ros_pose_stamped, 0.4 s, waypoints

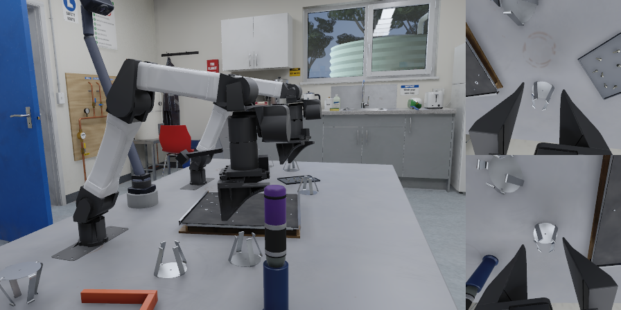R 415 -294 111, 3 2 -100, -25 97 1, 60. L 422 293 109, 7 -12 -99, 27 96 -10, 60. Camera 672 -941 344, -34 93 -16, 94 34 -3
right_pose: {position: {x: 0.4147, y: -0.2936, z: 0.1107}, orientation: {x: -0.127, y: 0.992, z: 0.008, w: 0.014}}
right_gripper: {position: 0.0600}
left_pose: {position: {x: 0.4222, y: 0.2930, z: 0.1094}, orientation: {x: 0.135, y: 0.988, z: -0.055, w: 0.043}}
left_gripper: {position: 0.0600}

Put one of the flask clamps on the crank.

right_pose: {position: {x: 0.4354, y: -0.2894, z: 0.0971}, orientation: {x: -0.273, y: 0.961, z: 0.016, w: 0.040}}
left_pose: {position: {x: 0.4650, y: 0.2856, z: 0.0919}, orientation: {x: 0.345, y: 0.919, z: -0.127, w: 0.140}}
